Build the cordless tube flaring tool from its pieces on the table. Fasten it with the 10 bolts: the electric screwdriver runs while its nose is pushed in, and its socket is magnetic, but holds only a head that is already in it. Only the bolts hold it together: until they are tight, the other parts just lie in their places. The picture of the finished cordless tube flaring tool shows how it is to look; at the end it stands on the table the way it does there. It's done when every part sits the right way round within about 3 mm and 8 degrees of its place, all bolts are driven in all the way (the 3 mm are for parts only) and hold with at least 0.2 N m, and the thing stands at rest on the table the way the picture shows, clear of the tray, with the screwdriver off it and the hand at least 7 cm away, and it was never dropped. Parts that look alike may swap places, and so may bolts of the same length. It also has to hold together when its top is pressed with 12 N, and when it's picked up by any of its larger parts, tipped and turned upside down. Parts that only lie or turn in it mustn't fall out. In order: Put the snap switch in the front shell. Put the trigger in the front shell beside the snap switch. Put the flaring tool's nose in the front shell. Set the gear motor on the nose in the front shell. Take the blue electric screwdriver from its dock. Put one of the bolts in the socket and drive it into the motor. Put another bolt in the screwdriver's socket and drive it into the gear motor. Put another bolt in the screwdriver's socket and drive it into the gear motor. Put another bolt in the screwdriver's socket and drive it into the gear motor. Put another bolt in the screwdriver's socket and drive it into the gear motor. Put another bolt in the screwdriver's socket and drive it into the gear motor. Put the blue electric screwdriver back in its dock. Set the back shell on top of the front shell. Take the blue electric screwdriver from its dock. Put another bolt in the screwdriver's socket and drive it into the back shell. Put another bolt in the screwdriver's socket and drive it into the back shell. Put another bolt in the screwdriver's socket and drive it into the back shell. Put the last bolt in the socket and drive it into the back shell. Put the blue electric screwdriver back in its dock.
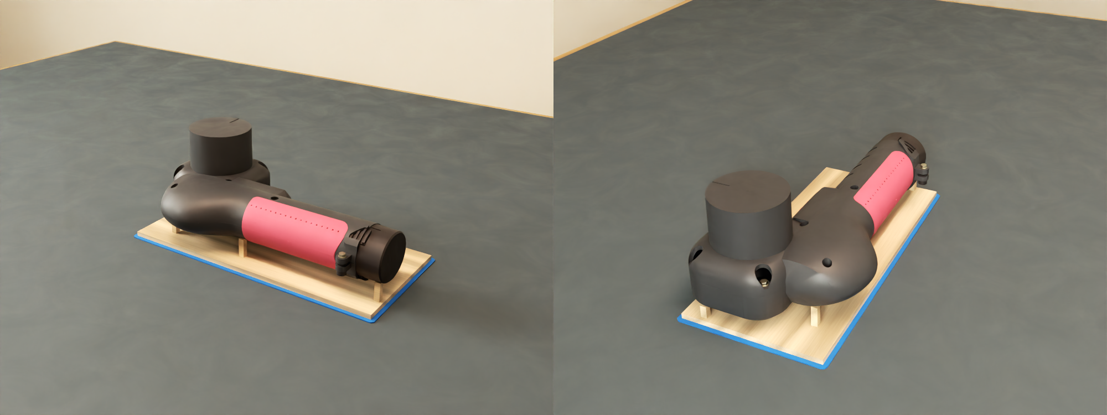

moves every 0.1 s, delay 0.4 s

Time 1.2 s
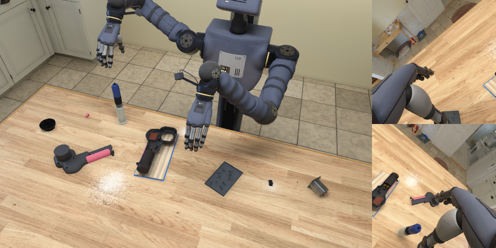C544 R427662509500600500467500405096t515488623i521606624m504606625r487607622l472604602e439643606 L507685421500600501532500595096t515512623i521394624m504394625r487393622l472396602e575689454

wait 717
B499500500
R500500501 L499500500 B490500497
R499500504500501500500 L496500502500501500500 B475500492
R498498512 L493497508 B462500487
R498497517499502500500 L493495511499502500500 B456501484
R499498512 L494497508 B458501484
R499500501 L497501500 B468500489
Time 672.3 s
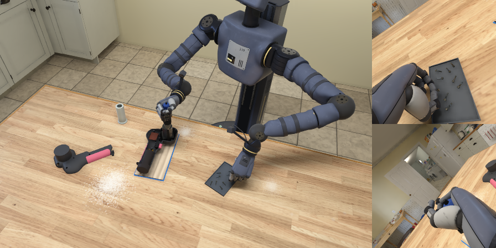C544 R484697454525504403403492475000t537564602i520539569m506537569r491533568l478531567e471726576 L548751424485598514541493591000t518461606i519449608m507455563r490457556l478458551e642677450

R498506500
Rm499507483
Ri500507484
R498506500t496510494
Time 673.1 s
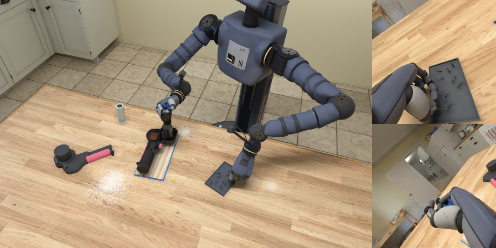C544 R484697454525504403404492475000t537564602i520539569m505537569r491533568l478531567e471726577 L548751424485598514541493591000t518461606i519449608m507455563r490457556l478458551e642677450

hold
hold
R498507499
hold
Rt497510494
hold
hold
hold
hold
hold
hold
hold
Rt498510494
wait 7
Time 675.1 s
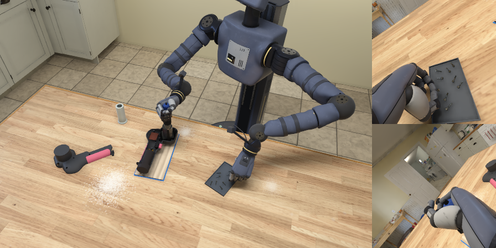C544 R484697454525504403403492475000t537564603i520539569m505537569r491533568l478531567e471726576 L548751424485598514541493591000t518461606i519449608m507455563r490457556l478458551e642677450

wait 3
Ri501506484
L499500500
R498502500t497510493 L497498502501500501500i503513489
R498495500e498497499 L493495504502499502500
R499489500 L489491508503497503500
R499483500 L486487512504496504500
R501475501m500507482e493486494 L483483516505495506500
R502477500t497509495l501508478 L480482519506494508500t502487493
R500477499 L477481520506494509500e490494496
R498477499 L476481521507494509500
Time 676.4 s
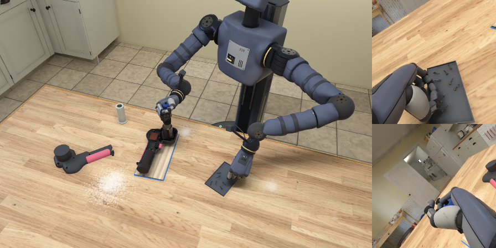C544 R483694453524504403403493475000t537565602i520538569m505537569r491533568l478531567e470724575 L545748426481597517538491592000t518461606i519449608m507455563r490457556l478458551e641676450

R491478497500499494500e492487493 L475478523507493509500
R482481493500498487500 L475477523508493508500e486496496
R470482487500496479500i500507484l500508478e493484493 L474475520508494509500
R461483484500495472500t496510494e494480494 L474474519507494509500
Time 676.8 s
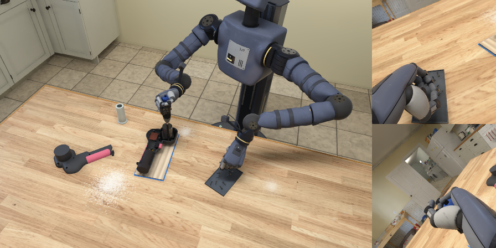C544 R483684453524503403403492475000t537564602i520538569m506537569r491533568l478531567e468717573 L535739435468592523531487594000t518461606i519449608m507455563r490457556l478458551e637674448

R457486484500495469500e493477494 L476477520507493509500
R456485484499495469500 L476478520507493509500
R457485484499495470500e494474491 L478481518506494508500
R460487485500495471500 L480484517506495507500
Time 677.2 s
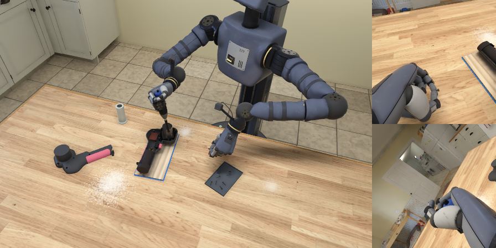C544 R475677449528497404405511472000t537564602i520538569m506537569r491533568l478531567e466713570 L524730443455585529525481595000t518461606i519449608m507455563r490457556l478458551e632673447

R466489487500496475500 L484486515505496506500
R473490490500497480500m500507483 L488489513504497505500
R482493493500498486500i499507485r499507479e502484491 L492493509503498504500
R489494495500498490500 L494495506502498502500
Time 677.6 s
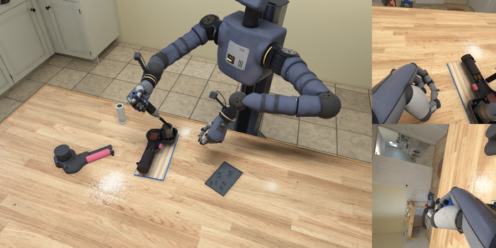C544 R454669441530479407425556463000t536565602i520539569m505537569r491533568l478531567e464701564 L512720453440574532517473595000t518461606i519449608m507455563r490457556l478458551e623671445

R495498498501499494500 L497496503i503514489
R498499500 L499498501500500501500
hold
L501500501500500500500
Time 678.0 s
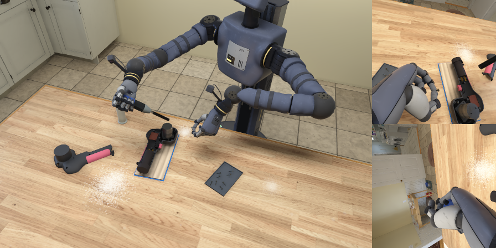C544 R444665437528471409443572460000t536565602i520539569m506537569r491533568l478531567e465695561 L507715457434568533515469594000t518461606i519449608m507455563r490457556l478458551e620671444

R501499500i501507484
hold
Rt498509494
hold
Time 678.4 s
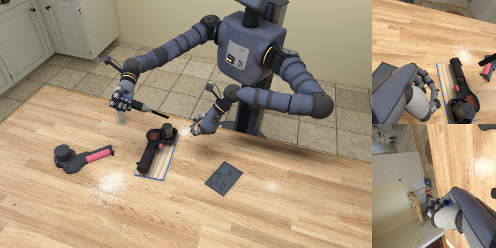C544 R443665436527469409447575459000t536565602i519539569m506537569r491533568l478531567e465694560 L506714458433567533515468594000t518461606i519449608m507455563r490457556l478458551e619670444

hold
Rm499507483
hold
R501499501501500499500
hold
hold
R500499500
Lt501488493
Rm500507483
Rl499508478
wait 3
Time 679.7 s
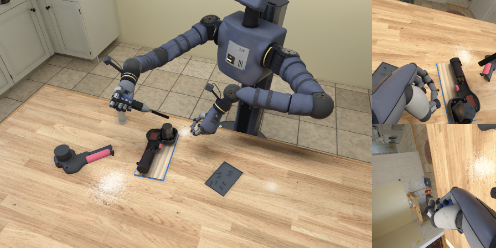C544 R443665436527470409448575460000t536565602i520539569m505537569r491533568l478531567e465694560 L506715458433567533514468594000t518461606i519449608m507455563r490457556l478458551e619670444

Ri499507484
Rl500508478
hold
hold
hold
hold
Ri501507484r500507479
Rl501508478
hold
hold
hold
hold
Rl500508478
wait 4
Li503514488
hold
Rr499507479
hold
hold
Ri499507484
Lt501488494
hold
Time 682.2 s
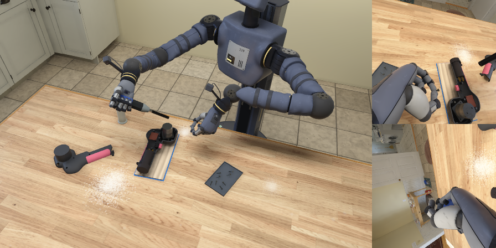C544 R443665436527470409448575460000t536565602i520539569m505537569r491533568l478531567e465694560 L506715458433567533514468594000t518461606i519449608m507455563r490457556l478458551e619670444

hold
hold
hold
Ri501506484
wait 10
Ri499507484
hold
hold
hold
hold
hold
Rl499508478
Ri501506484
hold
Rt497509495
hold
Rl500508478
hold
hold
hold
R502499500
R506502500
R513506499502500500500i499507484l501508478
R520509499
R526511500502500501500
R528513500503500501500
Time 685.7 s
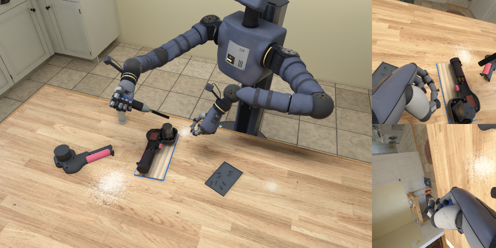C544 R443665436527470409448575460000t536564603i520538569m505537569r491533568l478530567e465694560 L506715458433567533514468594000t518461606i519449608m507455563r490457556l478458551e619670444

R528513500
R525511500502499500500
R520508501l500508478
R514505502i501506484e501505503
